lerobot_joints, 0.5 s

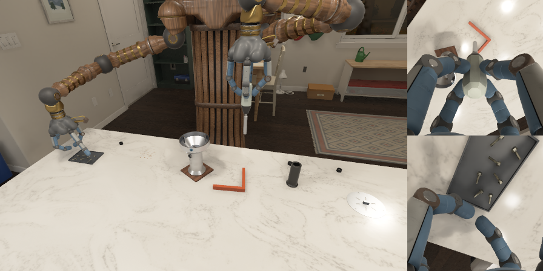R joints 79 74 -91 81 75 -86 25, 619 -678 820, 0 0 -100, 93 -37 0, 9, tips 0 -14 163, 144 0 160, 0 14 163, -146 0 158. L joints 46 102 -77 104 104 -100 -33, 652 190 1160, 0 1 -100, 7 100 1, 27, tips 0 23 178, 24 0 178, 1 -24 178, -23 0 178. Torso joints 288. Base. Camera 1384 189 1434, -83 -18 -53, -19 98 -5
{"right_j1.pos": 79.0, "right_j2.pos": 74.3, "right_j3.pos": -91.5, "right_j4.pos": 81.0, "right_j5.pos": 74.5, "right_j6.pos": -86.1, "right_j7.pos": 24.6, "right_grip.pos": 5, "right_thumb_x.pos": 0.0, "right_thumb_y.pos": -14.4, "right_thumb_z.pos": 163.0, "right_index_x.pos": 143.8, "right_index_y.pos": 0.0, "right_index_z.pos": 159.6, "right_middle_x.pos": -0.1, "right_middle_y.pos": 14.4, "right_middle_z.pos": 163.0, "right_ring_x.pos": -145.6, "right_ring_y.pos": -0.1, "right_ring_z.pos": 157.7, "left_j1.pos": 45.6, "left_j2.pos": 101.9, "left_j3.pos": -76.9, "left_j4.pos": 103.9, "left_j5.pos": 104.4, "left_j6.pos": -99.7, "left_j7.pos": -33.3, "left_grip.pos": 14, "left_thumb_x.pos": 0.0, "left_thumb_y.pos": 23.0, "left_thumb_z.pos": 177.7, "left_index_x.pos": 23.6, "left_index_y.pos": 0.4, "left_index_z.pos": 177.6, "left_middle_x.pos": 1.0, "left_middle_y.pos": -23.9, "left_middle_z.pos": 177.8, "left_ring_x.pos": -23.2, "left_ring_y.pos": 0.0, "left_ring_z.pos": 177.6, "t1.pos": 288.0, "forward.pos": 0.0, "left.pos": 0.0, "turn_left.pos": 0.0}

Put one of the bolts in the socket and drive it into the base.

{"right_j1.pos": 79.0, "right_j2.pos": 74.3, "right_j3.pos": -91.5, "right_j4.pos": 81.1, "right_j5.pos": 74.5, "right_j6.pos": -86.1, "right_j7.pos": 24.6, "right_grip.pos": 5, "right_thumb_x.pos": 0.0, "right_thumb_y.pos": -14.3, "right_thumb_z.pos": 163.0, "right_index_x.pos": 147.0, "right_index_y.pos": 0.0, "right_index_z.pos": 156.4, "right_middle_x.pos": -0.1, "right_middle_y.pos": 14.5, "right_middle_z.pos": 163.2, "right_ring_x.pos": -145.8, "right_ring_y.pos": 0.3, "right_ring_z.pos": 157.5, "left_j1.pos": 33.1, "left_j2.pos": 105.8, "left_j3.pos": -76.3, "left_j4.pos": 99.1, "left_j5.pos": 107.8, "left_j6.pos": -100.5, "left_j7.pos": -23.5, "left_grip.pos": 6, "left_thumb_x.pos": 0.0, "left_thumb_y.pos": 1.4, "left_thumb_z.pos": 164.8, "left_index_x.pos": -6.9, "left_index_y.pos": 0.0, "left_index_z.pos": 157.9, "left_middle_x.pos": -1.0, "left_middle_y.pos": 7.1, "left_middle_z.pos": 157.8, "left_ring_x.pos": 5.8, "left_ring_y.pos": 0.0, "left_ring_z.pos": 159.6, "t1.pos": 288.8, "forward.pos": 0.1, "left.pos": 0.1, "turn_left.pos": 0.0}
